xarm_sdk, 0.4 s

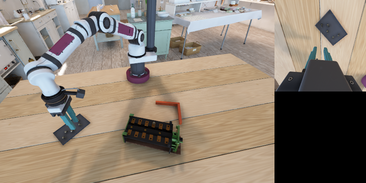R 421 -341 112, 0 1 -100, -99 12 0, 24. Camera 762 -117 539, -74 10 -66, 17 98 -4
arm.set_servo_cartesian([421.2, -340.9, 112.3, 179.9, 0.4, -97.1])
arm.set_gripper_position(258)

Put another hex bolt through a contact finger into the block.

arm.set_servo_cartesian([390.9, -403.9, 78.3, 179.9, 0.3, -73.7])
